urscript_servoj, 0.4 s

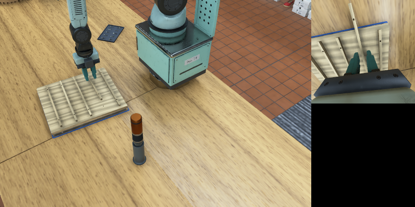R joints 18 46 0 130 -5 4 -96, 329 -139 64, 0 0 -100, -99 13 0, 24. Camera 645 818 912, -39 -57 -73, -82 57 -1
servoj([0.3227, 0.7994, 0.0050, 2.2777, -0.0796, 0.0637, -1.6775])
rq_move(191)

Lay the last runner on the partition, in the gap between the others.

servoj([0.3191, 0.8276, 0.0033, 2.2679, -0.0852, 0.0456, -1.6782])
